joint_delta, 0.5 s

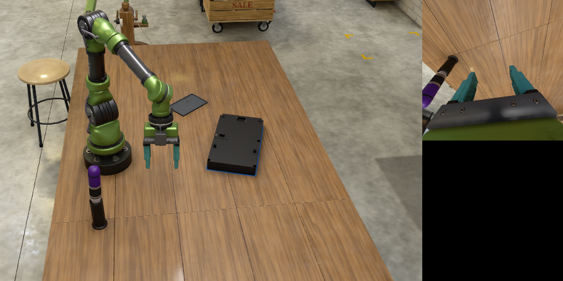R joints 62 -3 10 117 -28 67 30, 182 -289 973, -2 -22 -98, 99 -12 0, 72. Camera 143 -1389 1902, 13 78 -61, 99 -14 3

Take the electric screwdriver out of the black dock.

R524521456464420581759500
